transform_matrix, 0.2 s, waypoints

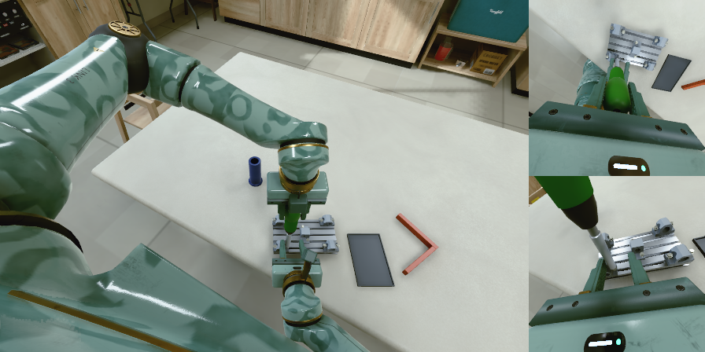R 375 113 61, 77 45 -46, 50 -86 0, 39. L 375 127 218, 0 -1 -100, 50 -87 1, 36. Base. Camera 98 38 719, 53 31 -79, 50 -87 0
right matrix: 0.402 0.502 0.765 0.375 0.231 -0.865 0.446 0.113 0.886 -0.002 -0.464 0.061; gripper: 0.039
left matrix: 0.866 0.499 0.002 0.375 0.499 -0.866 -0.009 0.127 -0.003 0.009 -1.000 0.218; gripper: 0.036
base: 0.000 0.000 0.000

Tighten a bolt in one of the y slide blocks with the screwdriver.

right matrix: 0.406 0.502 0.764 0.375 0.238 -0.865 0.442 0.112 0.882 0.002 -0.470 0.058
left matrix: 0.866 0.500 0.002 0.375 0.500 -0.866 -0.009 0.127 -0.003 0.008 -1.000 0.218; gripper: 0.026
